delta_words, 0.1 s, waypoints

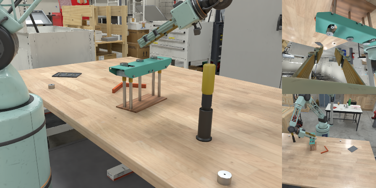R 27 123 1163, -77 52 37, -44 0 -90, 56. Base. Camera 371, 0 30 96, 100 0 0

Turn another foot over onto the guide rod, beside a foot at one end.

R left 94 down 4 away 26 tipnear 10 cw 1 tipright 19 B500500500
